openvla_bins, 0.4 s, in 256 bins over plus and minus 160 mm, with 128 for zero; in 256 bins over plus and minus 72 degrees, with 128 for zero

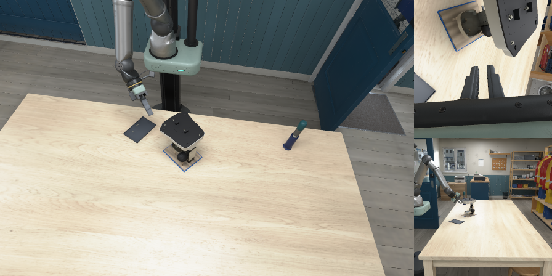R -255 -114 1053, 42 87 27, 37 11 -92, 12. Base. Camera 1788, 9 -57 -82

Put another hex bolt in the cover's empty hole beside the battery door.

95 134 153 126 71 117 28 128 128 128
